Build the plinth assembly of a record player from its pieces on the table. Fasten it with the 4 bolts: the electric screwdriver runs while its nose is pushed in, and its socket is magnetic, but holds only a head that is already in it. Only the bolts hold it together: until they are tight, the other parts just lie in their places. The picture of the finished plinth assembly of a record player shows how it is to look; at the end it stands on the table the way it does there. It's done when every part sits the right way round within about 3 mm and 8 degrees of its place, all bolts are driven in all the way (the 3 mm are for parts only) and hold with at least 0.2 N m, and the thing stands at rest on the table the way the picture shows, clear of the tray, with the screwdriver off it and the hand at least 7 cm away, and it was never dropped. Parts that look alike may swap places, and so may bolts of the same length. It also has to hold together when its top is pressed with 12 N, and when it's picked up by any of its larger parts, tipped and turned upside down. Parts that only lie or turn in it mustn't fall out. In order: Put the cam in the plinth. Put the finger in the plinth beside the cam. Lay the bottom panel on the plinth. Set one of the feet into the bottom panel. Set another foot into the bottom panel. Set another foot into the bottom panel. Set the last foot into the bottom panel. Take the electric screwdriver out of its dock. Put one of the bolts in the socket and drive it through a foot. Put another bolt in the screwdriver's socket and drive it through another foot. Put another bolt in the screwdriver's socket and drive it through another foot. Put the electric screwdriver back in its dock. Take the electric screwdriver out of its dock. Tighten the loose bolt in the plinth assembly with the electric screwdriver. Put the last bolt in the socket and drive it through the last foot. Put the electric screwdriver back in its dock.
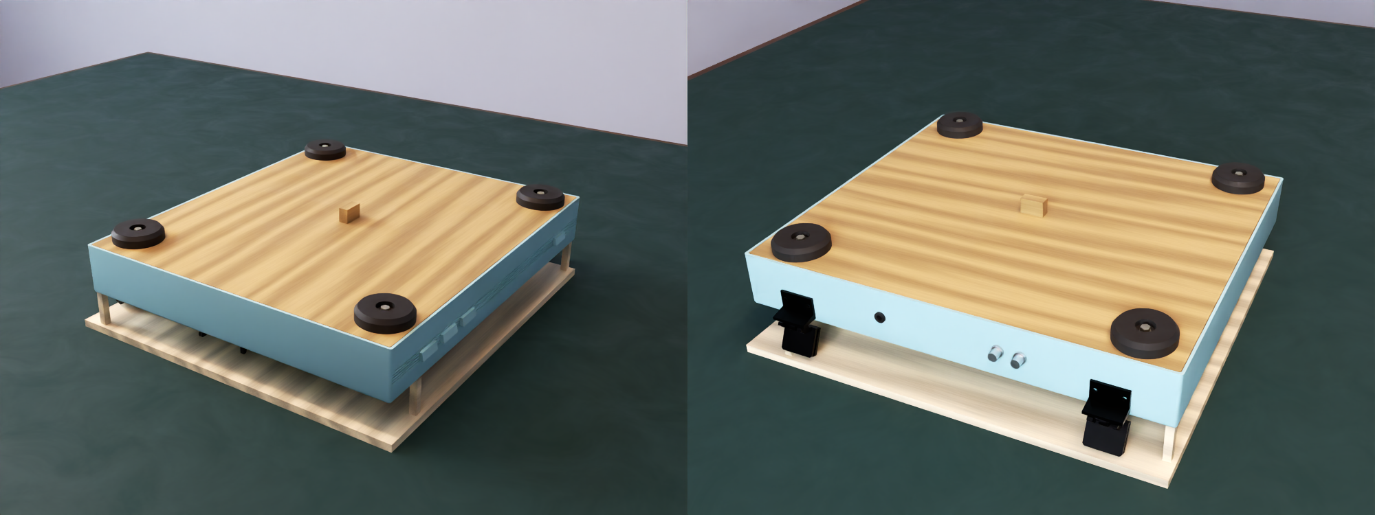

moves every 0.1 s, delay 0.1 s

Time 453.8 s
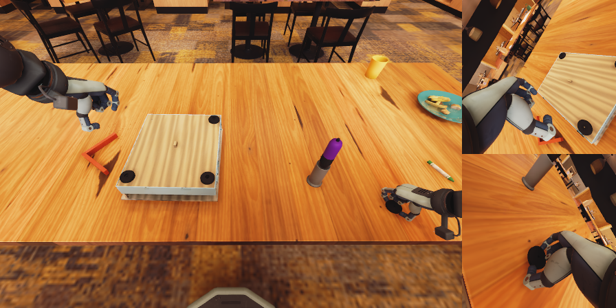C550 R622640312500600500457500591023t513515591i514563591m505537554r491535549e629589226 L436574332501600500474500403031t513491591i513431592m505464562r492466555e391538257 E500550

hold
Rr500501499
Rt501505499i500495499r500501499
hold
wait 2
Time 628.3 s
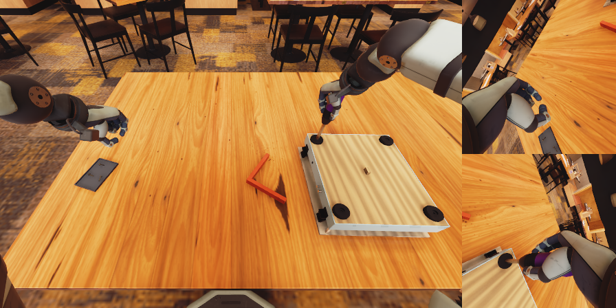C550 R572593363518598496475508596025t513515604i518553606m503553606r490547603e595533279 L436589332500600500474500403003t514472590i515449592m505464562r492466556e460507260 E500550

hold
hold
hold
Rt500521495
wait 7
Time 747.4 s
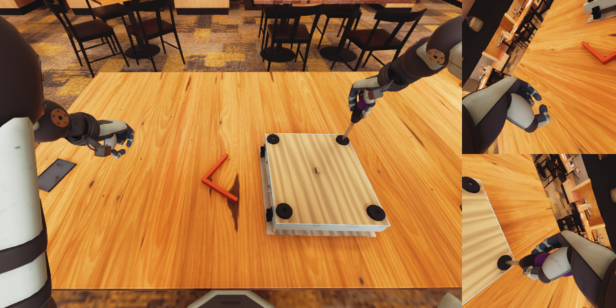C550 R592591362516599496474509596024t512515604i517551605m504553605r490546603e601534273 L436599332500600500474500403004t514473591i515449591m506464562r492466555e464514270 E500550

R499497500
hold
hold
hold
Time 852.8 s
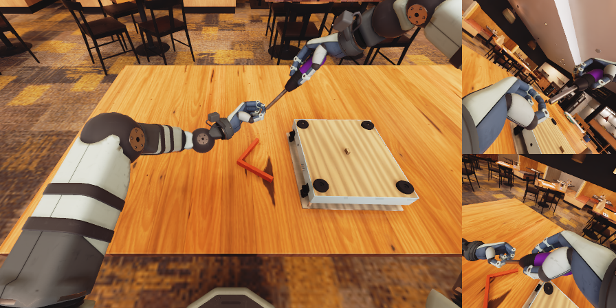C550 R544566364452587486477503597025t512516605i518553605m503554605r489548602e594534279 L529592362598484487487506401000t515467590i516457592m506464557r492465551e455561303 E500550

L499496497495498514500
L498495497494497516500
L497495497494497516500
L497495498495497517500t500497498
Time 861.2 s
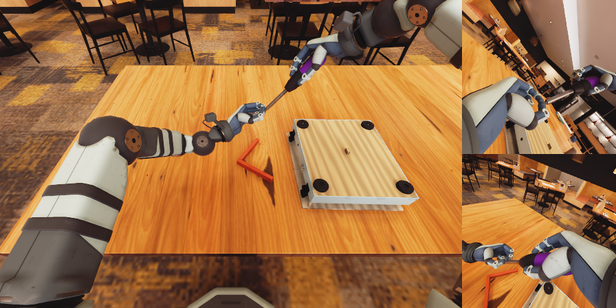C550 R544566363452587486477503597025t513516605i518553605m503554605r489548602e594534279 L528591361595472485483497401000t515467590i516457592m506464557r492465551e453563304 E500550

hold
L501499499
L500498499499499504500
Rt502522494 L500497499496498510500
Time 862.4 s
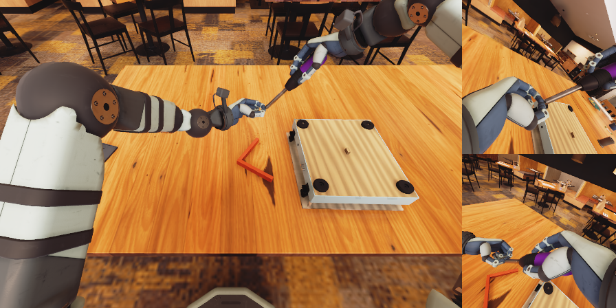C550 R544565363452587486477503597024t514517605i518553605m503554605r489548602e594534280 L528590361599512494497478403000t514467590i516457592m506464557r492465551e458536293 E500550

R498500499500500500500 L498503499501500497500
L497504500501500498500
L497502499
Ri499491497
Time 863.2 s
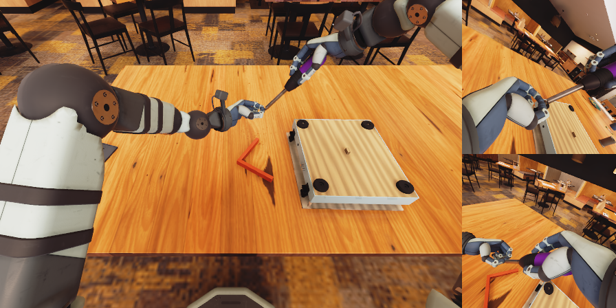C550 R544566363452586486477503597025t513516605i518552605m503554605r489548602e594534280 L527591361599510494496479402000t515467590i516457592m506464557r492465551e458537294 E500550

hold
hold
hold
hold
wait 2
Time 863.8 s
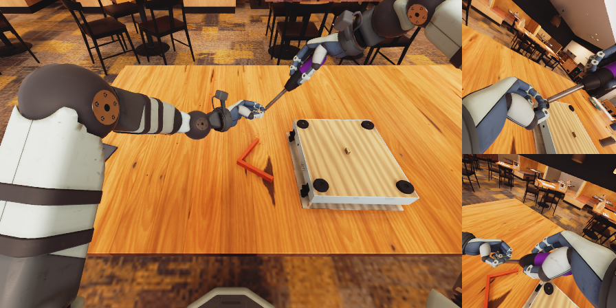C550 R544566363452586486477503597025t513516605i518552605m503554605r489548602e594534280 L527591361599511494496479402000t515467590i516457592m506464557r492465551e458537294 E500550

hold
hold
hold
hold
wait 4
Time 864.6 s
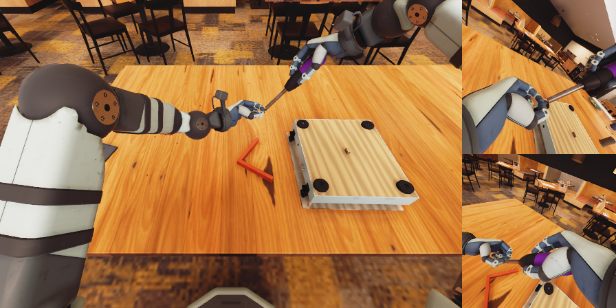C550 R544566363452586486477503597025t513516605i518552605m503554605r489548602e594534280 L527591361599511494496479402000t515467590i516457592m506464557r492465551e458537294 E500550

hold
hold
hold
hold
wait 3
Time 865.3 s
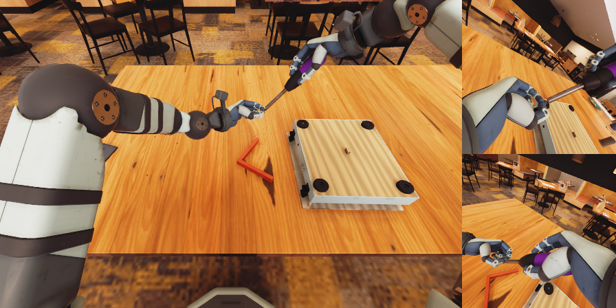C550 R544566363452586486477503597025t513516605i518552605m503554605r489548602e594534280 L527591361599510494496479402000t515467590i516457592m506464557r492465551e458537294 E500550

hold
hold
hold
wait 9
R502495498 L498500498501500498500
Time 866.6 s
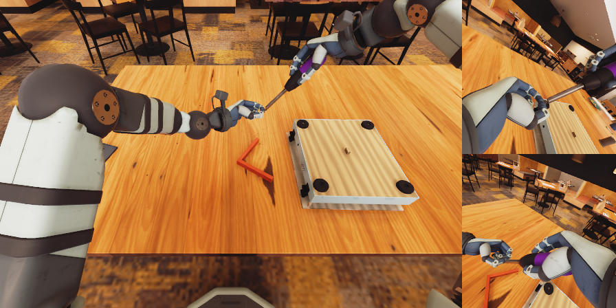C550 R544566363452586486477503597025t513516605i518552605m503554605r489548602e594534280 L527591361599511494496479402000t515467590i516457592m506464557r492465551e458537294 E500550

R506490499 L497502499503499496500
R510483498500503499500 L497502499506498493500
R512478497499506498500 L498502499509498490500
R511477495498509498500 L498501498510497489500
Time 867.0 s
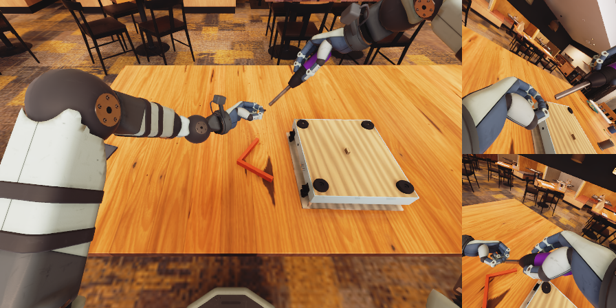C550 R547562363452587487479503598025t513516605i518552605m503554605r489548602e593532279 L527592361600505496496483401000t515467590i516457592m506464557r492465551e457540296 E500550

R507480493498510498500 L498501498510497489500
R504485493498508498500 L498500498508497491500
R503490495498506498500 L498500499505498493500
R501494497 L499499499503499496500
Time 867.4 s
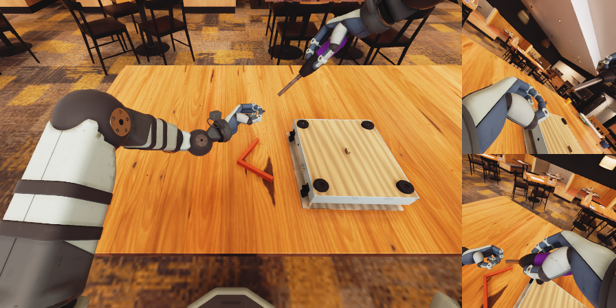C550 R551555362453588490491506599024t513516605i518552605m503554605r489548602e591527276 L527592361600491499499497400000t515467590i516457592m506464557r492465551e455549300 E500550

L499500499
hold
hold
hold
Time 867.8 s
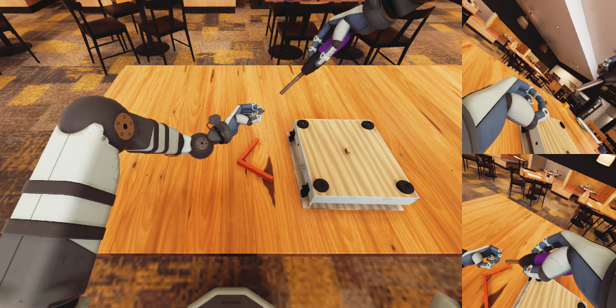C550 R551554361453588491494507600024t513516605i518552605m503554605r489548602e590526275 L526592361599488500500499400000t515466590i516457592m506464557r492465551e455552301 E500550

hold
hold
Rt501521494
hold
Lt500498499
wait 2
Rt501521495
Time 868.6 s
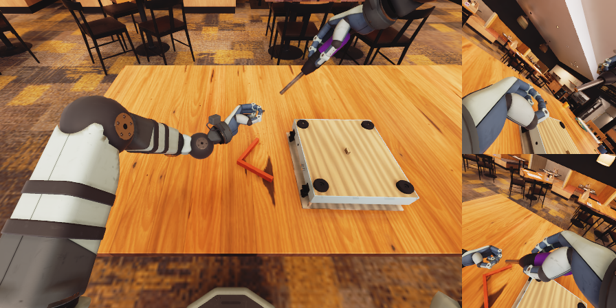C550 R551554361453588491494507600024t513516605i518553605m503554605r489548602e590526275 L526592361599488500500499400000t515466590i516457592m506464557r492465551e455552301 E500550

hold
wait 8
Ri498491497
hold
hold
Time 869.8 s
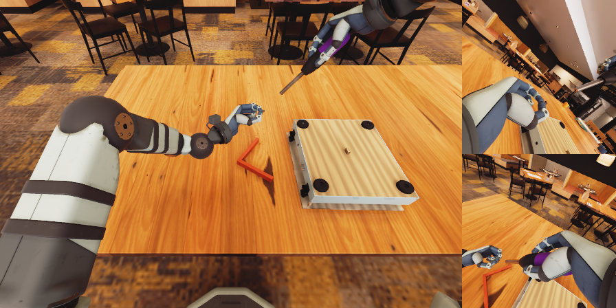C550 R551554361453588491494507600025t513516605i518553605m503554605r489548602e590526275 L526592361599488500500499400000t515466590i516457592m506464557r492465551e455552301 E500550

hold
Ri500491497
Rt500521494
hold
hold
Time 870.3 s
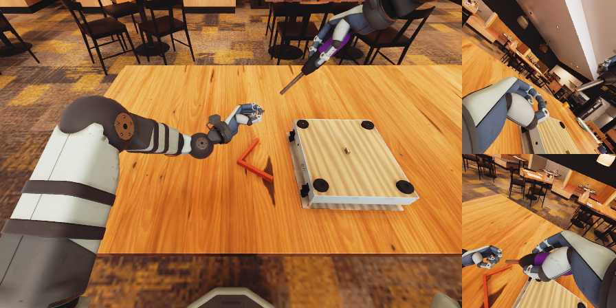C550 R551554361453588491494507600025t513516605i517553605m503554605r489548602e590526275 L526592361599488500500499400000t515466590i516457592m506464557r492465551e455552301 E500550

Rt500521495
hold
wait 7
Rt499521494
hold
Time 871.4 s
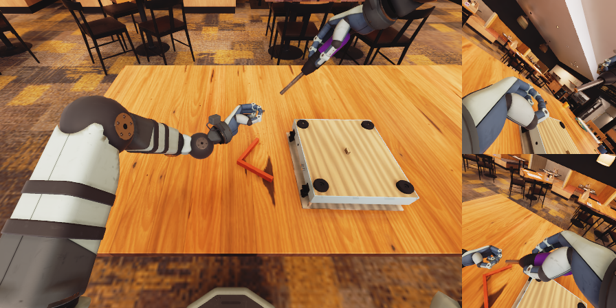C550 R551554361453588491494507600025t513516605i517553605m503554605r489548602e590526275 L526592361599488500500499400000t515466590i516457592m506464557r492465551e455552301 E500550

hold
hold
hold
Rt501521495
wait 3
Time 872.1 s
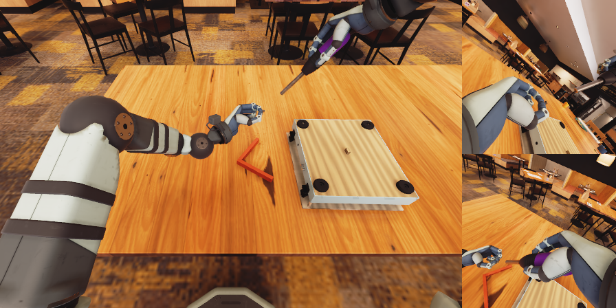C550 R551554361453588491494507600025t512516605i517553605m503554605r489548602e590526275 L526592361599488500500499400000t515466590i516457592m506464557r492465551e455552301 E500550

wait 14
Rm501489495
hold
hold
Ri500492498
hold
hold
Ri499492497
hold
hold
hold
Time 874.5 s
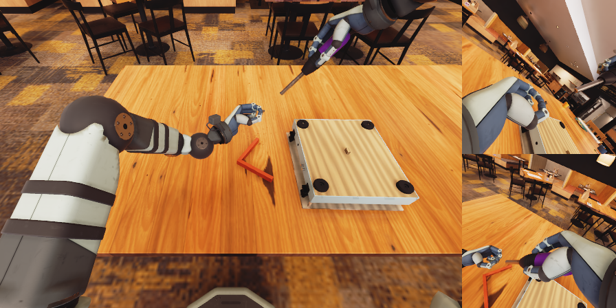C550 R551554361453588491494507600025t512516605i518552605m503554605r489548602e590526275 L526592361599488500500499400000t515466590i516457592m506464557r492465551e455552301 E500550

hold
hold
Rt502522495
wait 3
Rt500521494
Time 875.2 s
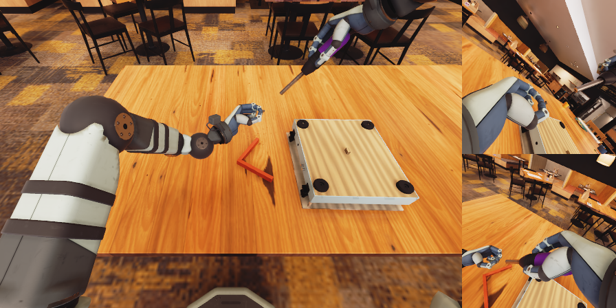C550 R551554361453588491494507600024t513517605i518553605m503554605r489548602e590526275 L526592361599488500500499400000t515466590i516457592m506464557r492465551e455552301 E500550

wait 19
Rt499521495
hold
hold
hold
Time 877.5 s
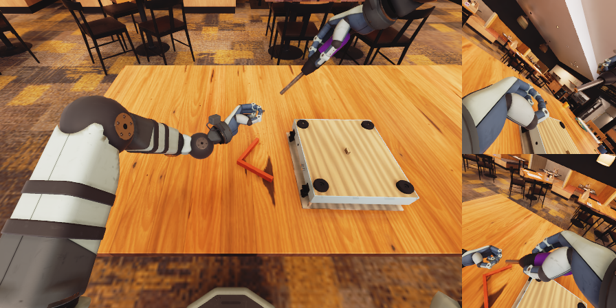C550 R551554361453588491494507600025t513516605i518553605m503554605r489548602e590526275 L526592361599488500500499400000t515466590i516457592m506464557r492465551e455552301 E500550

hold
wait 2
Rt501522494
hold
R499502498502499500500 L499499498499500499500
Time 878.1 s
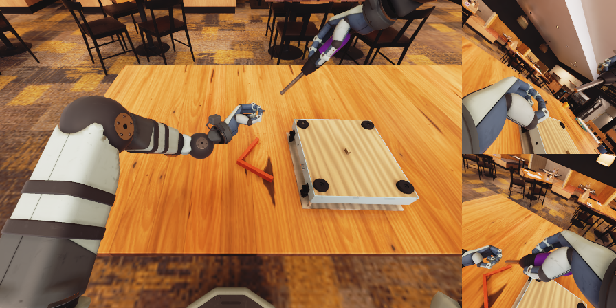C550 R551554361453588491494507600025t512516605i518553605m503554605r489548602e590526275 L526592361599488500500499400000t515466590i516457592m506464557r492465551e455552301 E500550

R498505497504498501500 L500499498498500499500
R497511495507495503500 L500499498497500498500
R496515493511493504500 L500500498495500496500
R496518492512493504500 L500501498493500495500
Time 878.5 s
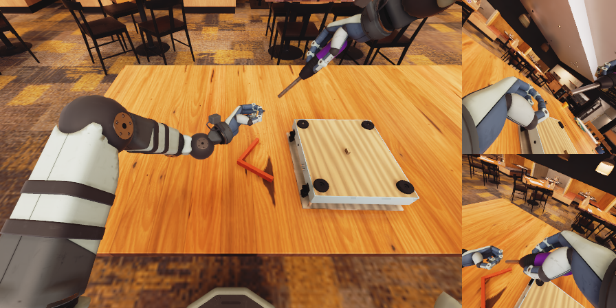C550 R550557361451587495489500599025t512516605i518553605m503554605r489548602e596529274 L527592361599485500500496400000t515466590i516457592m506464557r492465551e455551301 E500550

R494517493511493503500 L500501498492500495500
R493515494509494503500 L499500497493500495500
R493512495507495502500 L498500497494501496500
R493509497504497501500 L499500498495501497500
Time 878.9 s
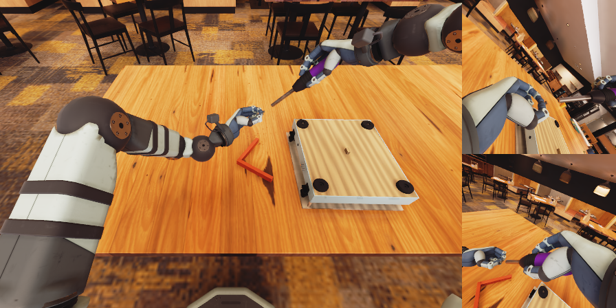C550 R548565359447585503480484597024t512517605i518553605m503554605r489548602e607538270 L527593360598478502499485401000t515466590i516457592m506464557r492465551e453552301 E500550

R492508498 L499499499496500498500
R494505498 L499499499
Rt502521494
hold
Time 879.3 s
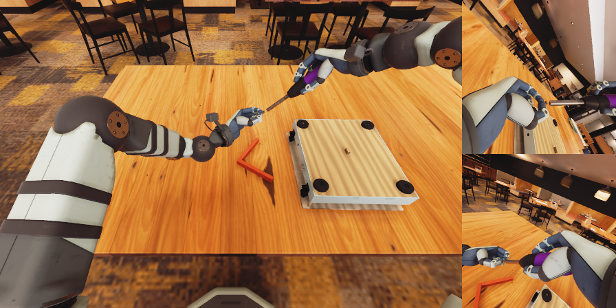C550 R546568358447585504478482596024t512517605i518553605m503554605r489548602e609541270 L527593360597476503498480402000t515466590i516457592m506464557r492465551e453552301 E500550

hold
R499498499t500521495
hold
hold
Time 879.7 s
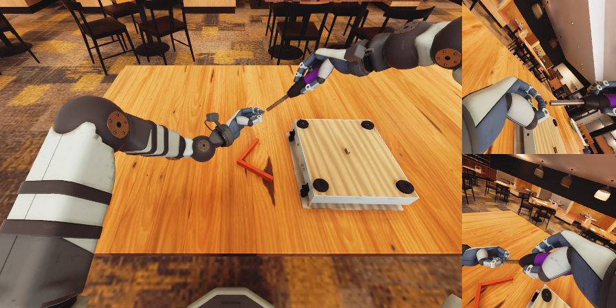C550 R546568358447585504478482596024t514517605i518553605m503554605r489548602e609541270 L527593360597476503498481402000t515466590i516457592m506464557r492465551e453552301 E500550

hold
hold
Ri499493498
hold
hold
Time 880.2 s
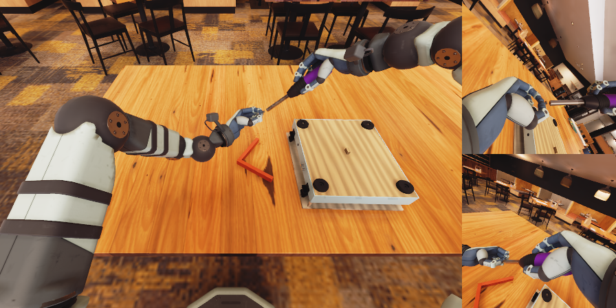C550 R546568358447585504478482596024t513516605i518553605m503554605r489548602e609541270 L527593360597476503498481402000t515466590i516457592m506464557r492465551e453552301 E500550

hold
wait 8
Rt499521494
hold
hold
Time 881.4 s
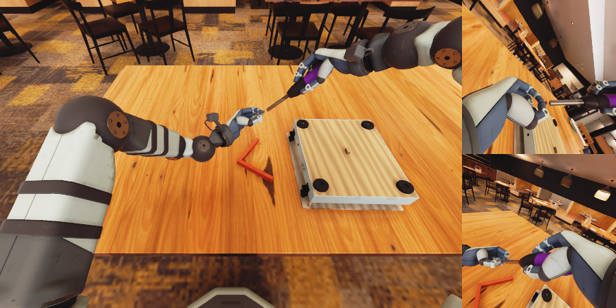C550 R546568358447585504478482596025t513517605i517553605m503554605r489548602e609541270 L527593360597476503498481402000t515466590i516457592m506464557r492465551e453552301 E500550

Ri500492498
hold
hold
hold
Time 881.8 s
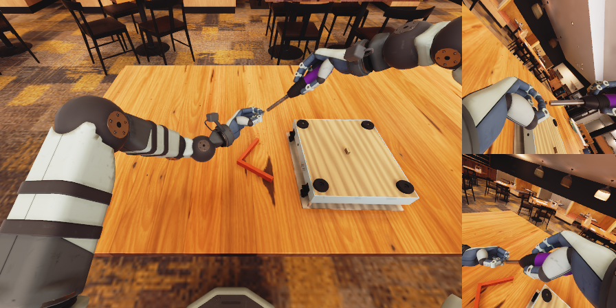C550 R546568358447585504478482596025t512516605i518553605m503554605r489548602e609541270 L527593360597476503498481402000t515466590i516457592m506464557r492465551e453552301 E500550

hold
Rt501521494
hold
hold
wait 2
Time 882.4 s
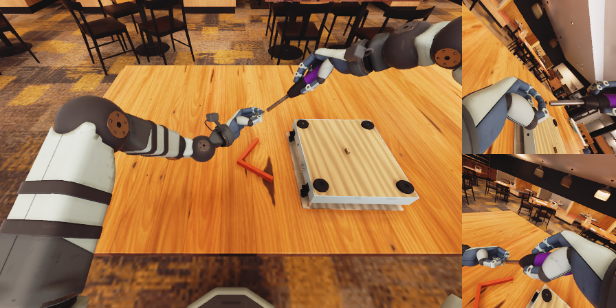C550 R546568358447585504478482596024t513516604i518553605m503554605r489548602e609541270 L527593360597476503498481402000t515466590i516457592m506464557r492465551e453552301 E500550

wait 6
Rt501521495
L501498499
L502498499499500499500
L502498499
L501499499499500500500
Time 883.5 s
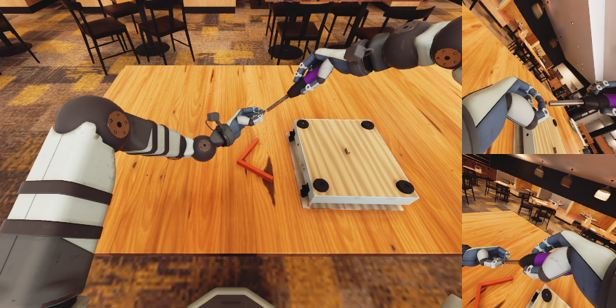C550 R546568358447585504478482596025t513516605i518553605m503554605r489548602e609541270 L527592360597476503498480402000t515466590i516457592m506464557r492465551e453552301 E500550

hold
hold
hold
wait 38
L500498499499501499500
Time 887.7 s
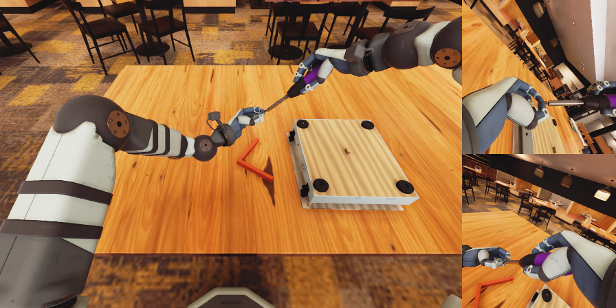C550 R546568358447585504478482596025t513516605i518553605m503554605r489548602e609541270 L528592361597476503498479402000t515466590i516457592m506464557r492465551e453551301 E500550

hold
L500498498500500499500
L500498498
L501499497
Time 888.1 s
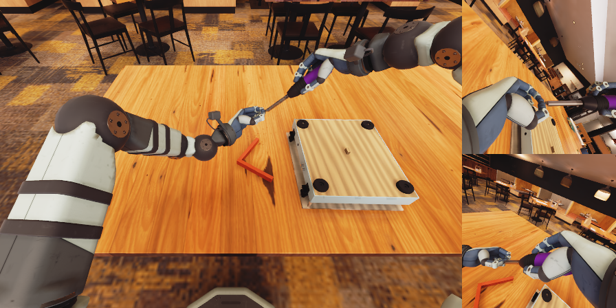C550 R546568358447585504478482596025t513516605i518553605m503554605r489548602e609541270 L528592360597475503497478402000t515466590i516457592m506464557r492465551e453552301 E500550

hold
L500499498
L500499498
L501499498
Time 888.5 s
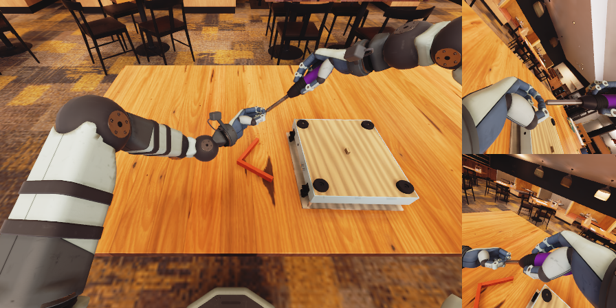C550 R546568358447585504478482596025t513516605i518553605m503554605r489548602e609541270 L529592360597475503498478402000t515466590i516457592m506464557r492465551e454552301 E500550

L500498498502502504500
L499497499505504510500e507490496
L499495500508505514500
L499495500508505515500
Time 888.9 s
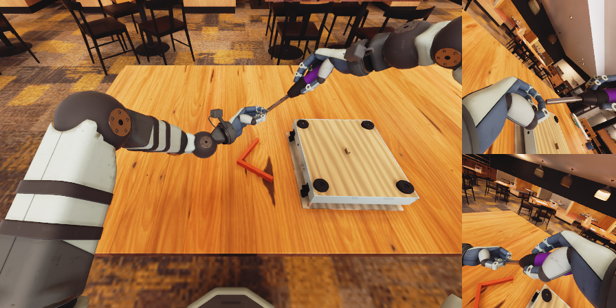C550 R546568358447585504478482596025t513516605i518552605m503554605r489548602e609541270 L529592360599484499496483402000t515466590i516457592m506464557r492465551e455549300 E500550

L499495501508505516500
L498495501508505516500
L498495500507505513500
L499496499506504511500
